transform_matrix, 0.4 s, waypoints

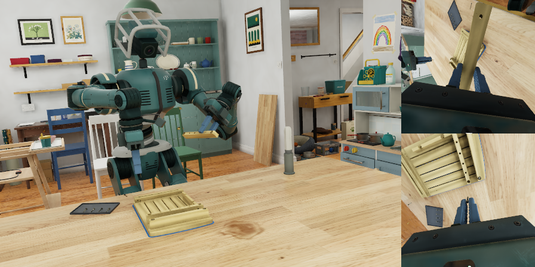R 606 -348 186, -1 3 -100, 94 -34 -2, 6. L 472 5 227, 0 -70 -71, 0 71 -70, 27. Base. Camera 1558 -781 447, -81 57 -16, 58 81 -8
right matrix: 0.344 0.939 -0.013 0.606 0.939 -0.343 0.033 -0.348 0.026 -0.024 -0.999 0.186; gripper: 0.006
left matrix: -1.000 0.003 0.003 0.472 0.000 0.710 -0.704 0.005 -0.004 -0.704 -0.710 0.227; gripper: 0.027
base: 0.000 0.000 0.000

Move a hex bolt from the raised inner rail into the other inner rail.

right matrix: 0.336 0.942 -0.015 0.611 0.942 -0.335 0.033 -0.338 0.026 -0.025 -0.999 0.112; gripper: 0.000
left gripper: 0.000
